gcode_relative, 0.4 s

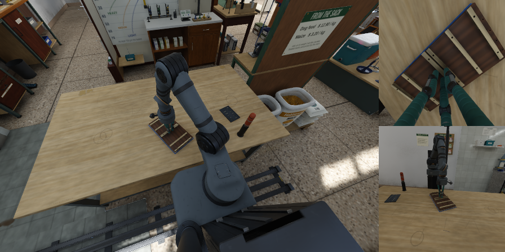R 505 142 45, 0 0 -100, 89 45 0, 18. Base. Camera 8 148 799, 54 -16 -83, -29 -96 0

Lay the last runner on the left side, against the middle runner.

G91 G1 X0.1 Y-0.4 Z-4.2 A0.0 B0.0 C0.0 S14.2
